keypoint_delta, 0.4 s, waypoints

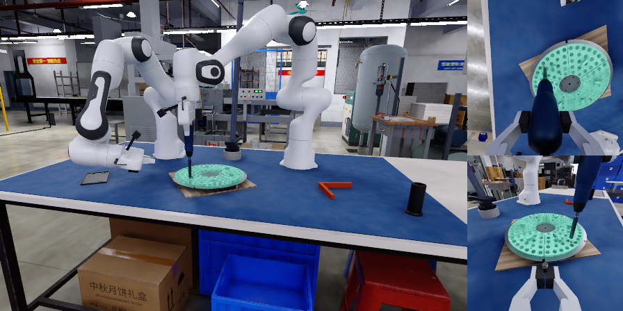R -318 277 1009, 95 17 26, 26 0 -96, 2. L -166 154 971, 1 100 0, -3 0 100, 36. Camera 380, 0 24 97, 100 -1 0

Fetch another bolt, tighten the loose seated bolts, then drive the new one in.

R500500500501500496498500504 L498504498501500489500500508
